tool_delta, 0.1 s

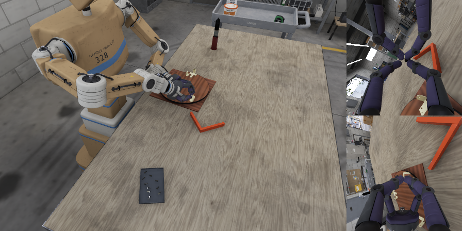R 87 696 822, 67 61 42, -48 79 -39, 0, tips 0 -7 145, 0 5 146. L 94 706 843, 75 8 -65, -42 82 -38, 10, tips 0 14 146, 0 -13 146. Base. Camera 824, 1 71 70, 100 -1 0

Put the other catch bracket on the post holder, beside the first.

R500500500500500500501t500510495i500485493 L500501500500500500495t500495500i500504500 B500500500
